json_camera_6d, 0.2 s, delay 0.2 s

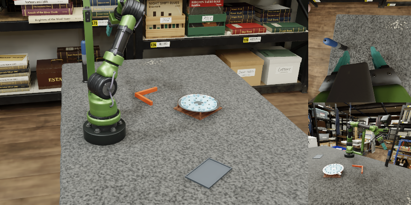R -195 -358 1911, -28 47 84, 89 -19 41, 66. Camera 1534, 1 -90 -43
{"arm": {"position": [-0.195, -0.358, 1.911], "rotation": [-0.354, -0.859, 0.370, 0.893, -0.193, 0.406], "gripper": 0.066}}

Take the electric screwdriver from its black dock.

{"arm": {"position": [-0.269, -0.366, 1.911], "rotation": [-0.649, -0.757, 0.082, 0.524, -0.367, 0.769], "gripper": 0.066}}
